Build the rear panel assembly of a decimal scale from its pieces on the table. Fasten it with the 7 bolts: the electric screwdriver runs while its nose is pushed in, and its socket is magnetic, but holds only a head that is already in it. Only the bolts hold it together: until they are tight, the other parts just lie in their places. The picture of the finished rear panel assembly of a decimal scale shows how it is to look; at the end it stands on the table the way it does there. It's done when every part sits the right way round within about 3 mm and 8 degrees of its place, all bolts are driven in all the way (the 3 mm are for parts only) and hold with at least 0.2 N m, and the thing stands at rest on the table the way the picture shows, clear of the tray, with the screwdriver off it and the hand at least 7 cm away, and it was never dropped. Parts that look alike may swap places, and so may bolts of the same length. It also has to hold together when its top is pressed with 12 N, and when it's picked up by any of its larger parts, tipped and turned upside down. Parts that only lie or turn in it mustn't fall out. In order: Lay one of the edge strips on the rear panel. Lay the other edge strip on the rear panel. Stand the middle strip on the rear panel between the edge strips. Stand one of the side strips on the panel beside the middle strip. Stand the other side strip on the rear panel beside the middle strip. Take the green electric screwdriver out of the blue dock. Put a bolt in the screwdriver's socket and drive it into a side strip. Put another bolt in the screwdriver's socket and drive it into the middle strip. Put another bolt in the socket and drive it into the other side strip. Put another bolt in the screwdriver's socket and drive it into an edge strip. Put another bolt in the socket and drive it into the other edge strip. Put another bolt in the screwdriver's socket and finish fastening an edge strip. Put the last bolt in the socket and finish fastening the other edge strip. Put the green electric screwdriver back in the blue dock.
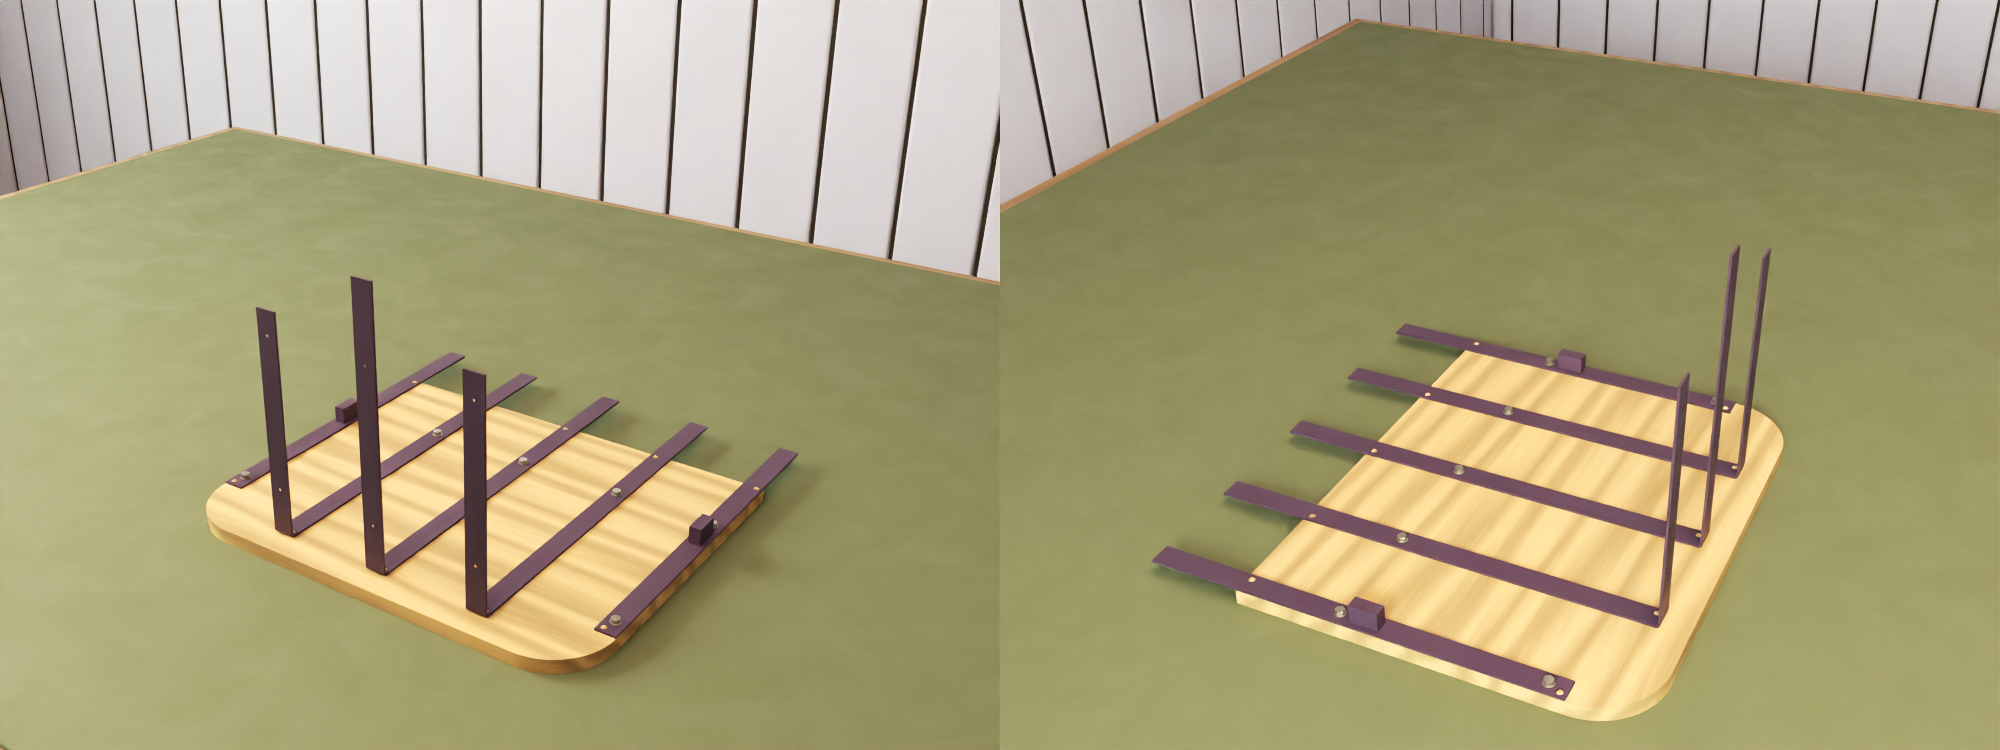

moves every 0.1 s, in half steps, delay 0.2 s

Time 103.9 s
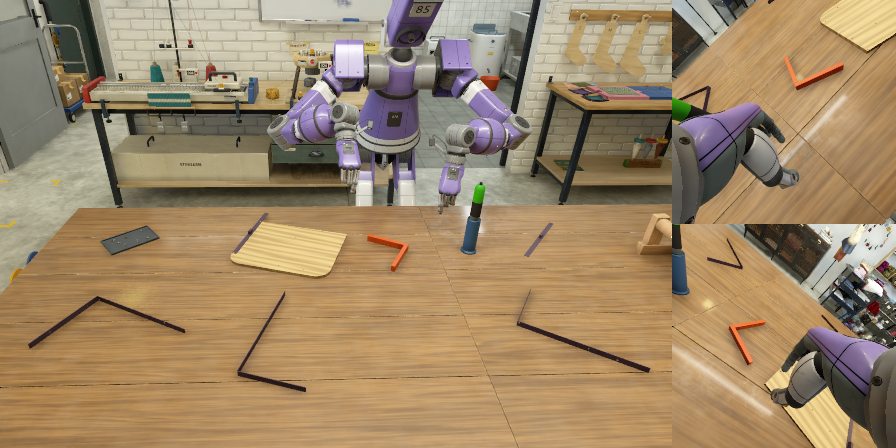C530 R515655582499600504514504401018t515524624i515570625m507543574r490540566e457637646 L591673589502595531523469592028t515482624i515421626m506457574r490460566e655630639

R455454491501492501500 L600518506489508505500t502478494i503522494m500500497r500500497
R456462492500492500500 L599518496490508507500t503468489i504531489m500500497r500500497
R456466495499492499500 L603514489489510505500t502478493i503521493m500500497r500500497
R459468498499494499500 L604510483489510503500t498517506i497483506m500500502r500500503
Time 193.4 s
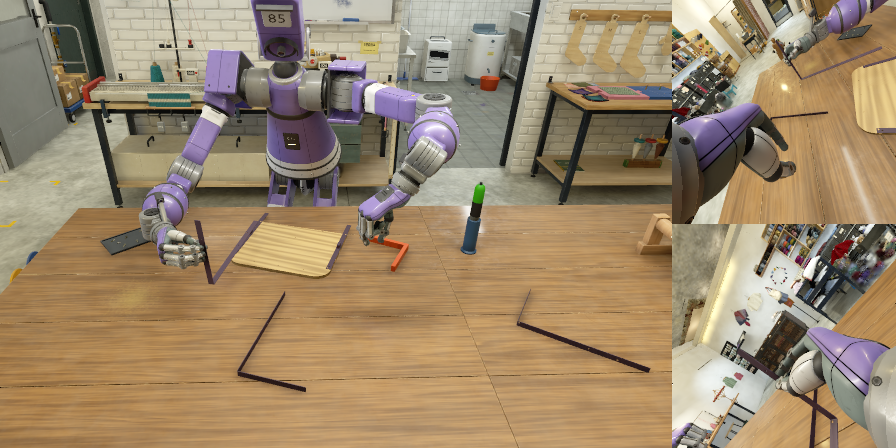C530 R428649477597495476476499403000t515541624i521553625m504552626r488550621e385652587 L527642482501600500593499537010t515471624i516436626m507457574r490459566e568591558

hold
hold
hold
R501500501
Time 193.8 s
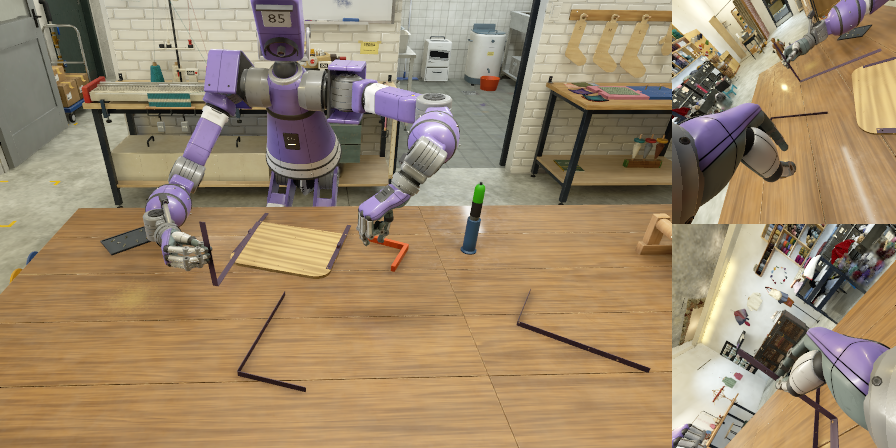C530 R430649476597496475475500403000t515541624i521553625m504552626r488550621e387652585 L527642482501600500593499537010t515471624i516436626m507457574r490459566e568591558

Ri500496499r500496498
R500500500 B499501500
B493503500
B481508500
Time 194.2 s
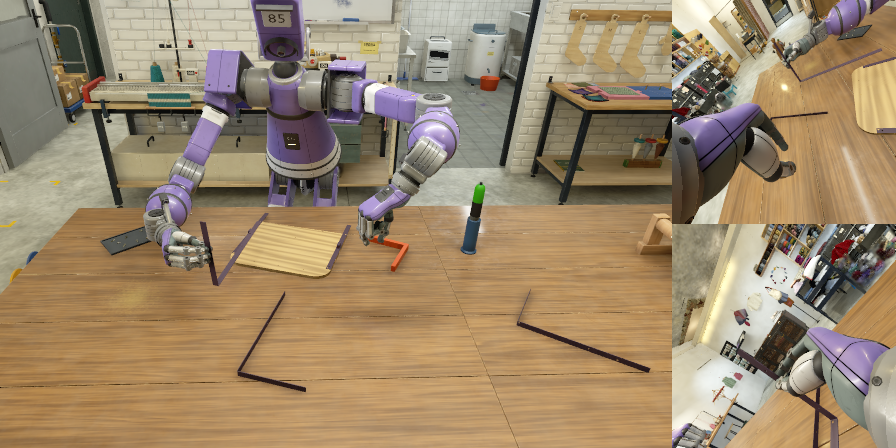C530 R430649476597496475475500403000t515541624i521553625m504552626r487550621e387652586 L527642482501600500593499537010t515471624i516436626m507457574r490459566e568591558

B469514500
B458518499
B449522499
Rr501496498 B444525499
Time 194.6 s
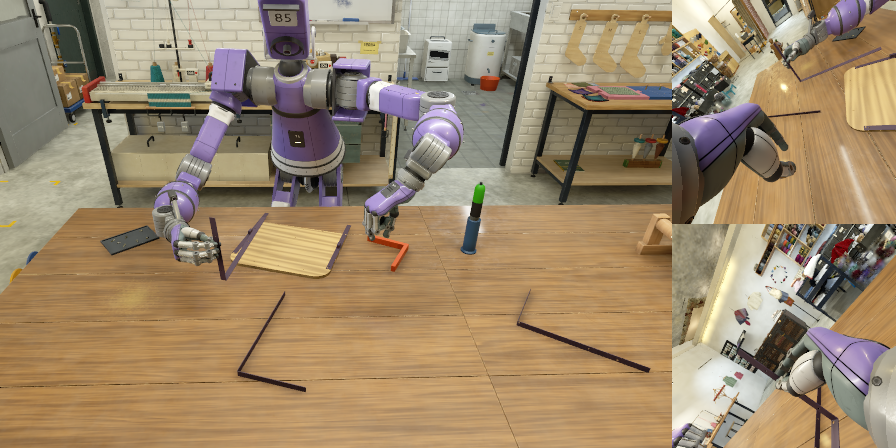C530 R435649485597495476475500403000t515541624i521553625m504552626r487550621e391652592 L532642491501600500593499536010t515471624i516436626m507457574r490459566e572591564

B442526499
B443525499
B447523500
B454520500
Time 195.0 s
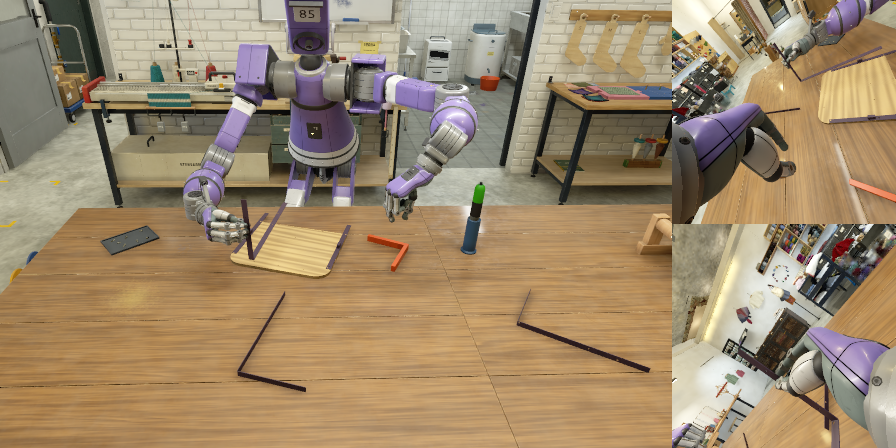C530 R449649507597496475475499403000t515541624i521553625m504552626r487550621e405652614 L546642513501600500593500536010t515471624i516436626m507457574r490459566e585591585

B462516500
B473512499
R497502497501498499500 B485507499
hold
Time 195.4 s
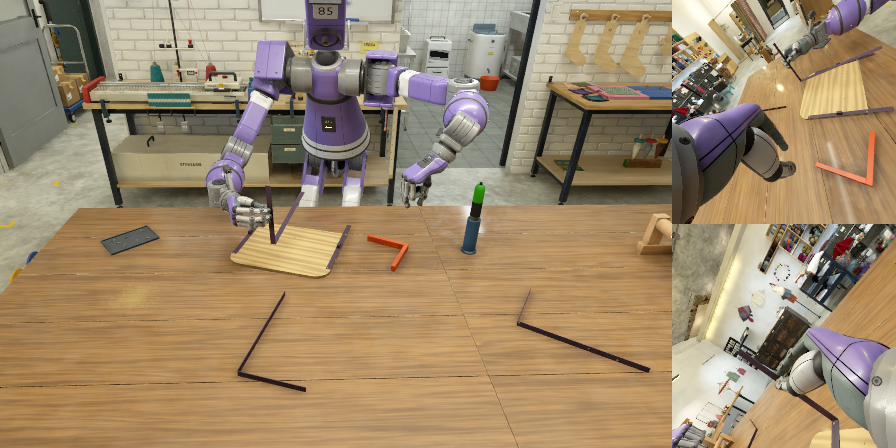C530 R460648525597496475475499403000t515541624i521553625m504552626r487550621e416652632 L557642530500600500593500536010t515471624i516436626m507457574r490459566e597591604

hold
hold
R500500500
hold
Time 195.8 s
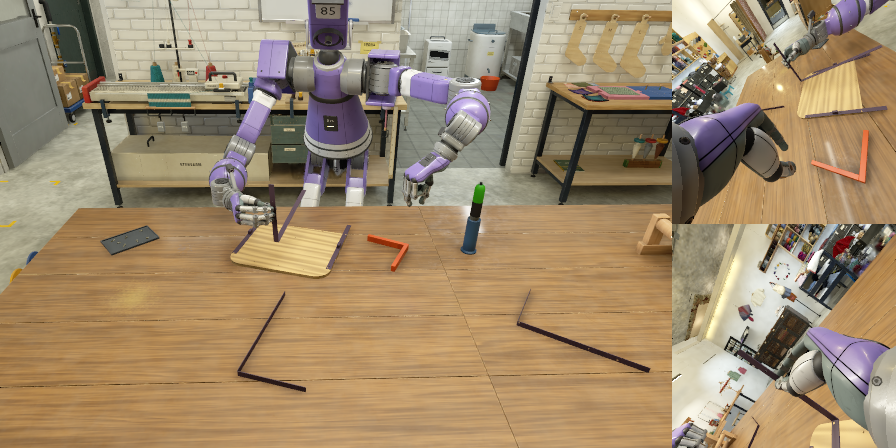C530 R460649526597495476476500403000t515541624i521553625m504552626r487550621e418652636 L557642532501600500593499536010t515471624i516436626m507457574r490459566e599591607

hold
hold
hold
hold
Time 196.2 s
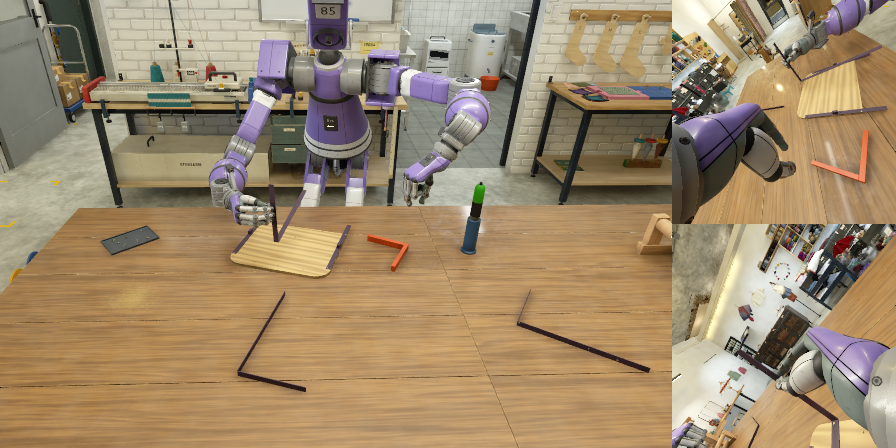C530 R461649526597495476476500403000t515541624i521553625m504552626r487550621e418652635 L558642532501600500593499536010t515471624i516436626m507457574r490459566e599591607

hold
hold
hold
hold
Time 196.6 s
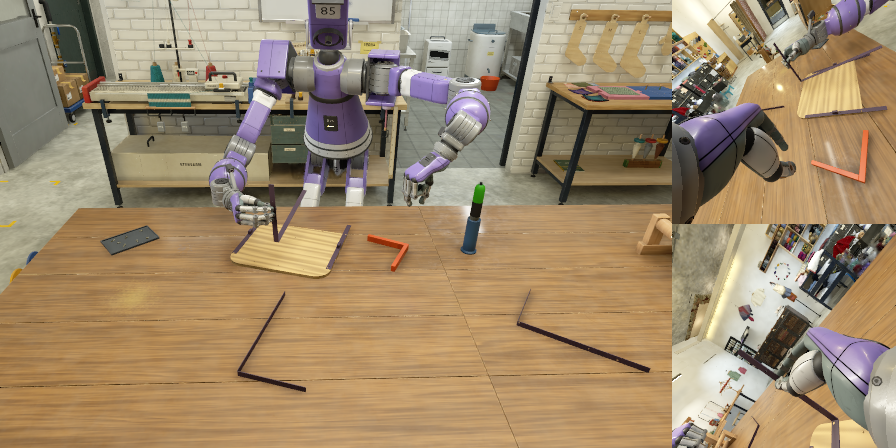C530 R461649526597495476476500403000t515541624i521553625m504552626r487550621e418652636 L558642532501600500593499536010t515471624i516436626m507457574r490459566e599591607

hold
hold
hold
hold
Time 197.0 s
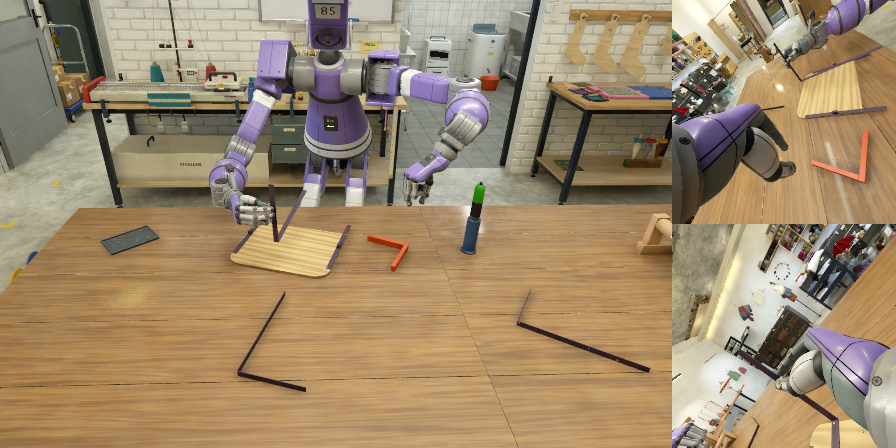C530 R461649526597495476476500403000t515541624i521553625m504552626r487550621e418652636 L558642532501600500593499536010t515471624i516436626m507457574r490459566e599591607

hold
hold
hold
hold
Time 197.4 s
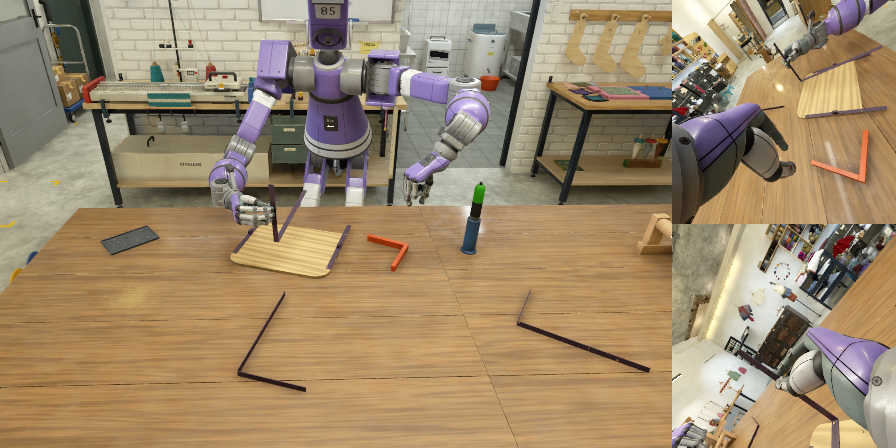C530 R461649526597495476476500403000t515541624i521553625m504552626r487550621e418652636 L558642532501600500593499536010t515471624i516436626m507457574r490459566e599591607

hold
hold
Rm500498499
hold
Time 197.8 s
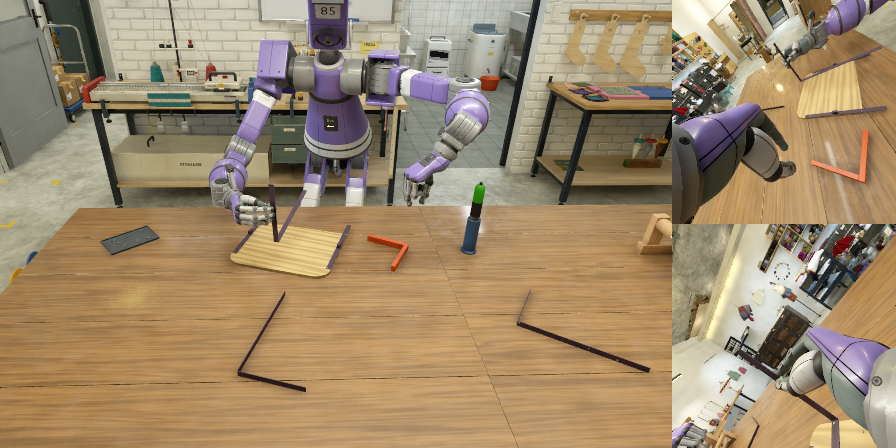C530 R461649526597495476476500403000t515541624i521553625m504552626r487550621e418652636 L558642532501600500593499536010t515471624i516436626m507457574r490459566e599591607

hold
hold
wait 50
Rt500510496 L497502503
R500502500t500509497r501497498 L483508514497504500500
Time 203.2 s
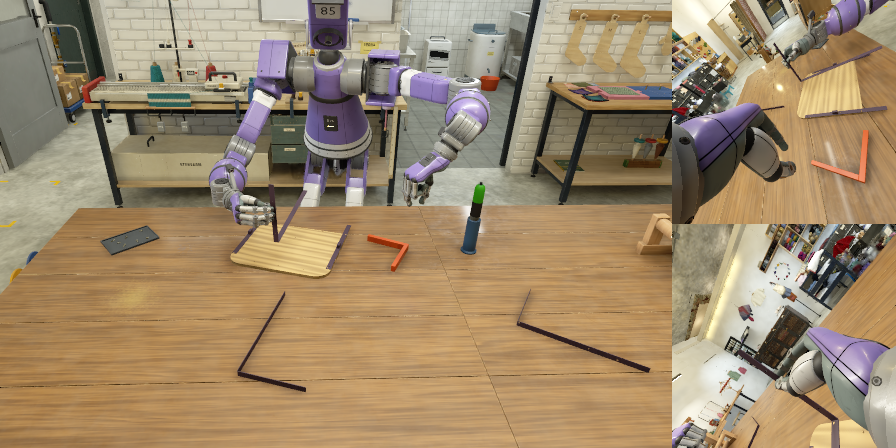C530 R461649526597495476476500403000t515541624i521553625m504552626r487550621e418652636 L558642532501600500593499536010t515471624i516436626m507457574r490459566e599591607

R500504500t500508498i500497499 L466514528494508500500
R499508499501500499500t500507498r501498499 L448520542493512498500
R500510497r500498499 L435526551492514500500
R500510497503500500500r500498499 L428530555492516500500
